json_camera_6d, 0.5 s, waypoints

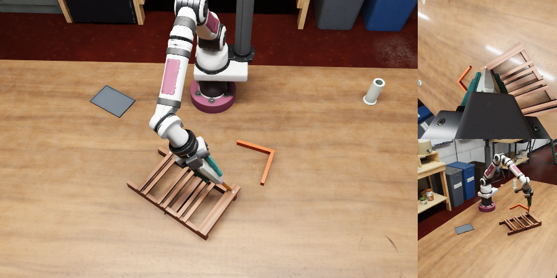R 9 99 1011, 45 56 70, -87 45 20, 30. Camera 1084, -3 -55 -84
{"arm": {"position": [0.009, 0.099, 1.011], "rotation": [0.208, 0.697, -0.686, -0.870, 0.452, 0.195], "gripper": 0.030}}

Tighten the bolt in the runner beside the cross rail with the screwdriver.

{"arm": {"position": [0.007, 0.089, 1.002], "rotation": [0.224, 0.688, -0.690, -0.887, 0.437, 0.147], "gripper": 0.000}}
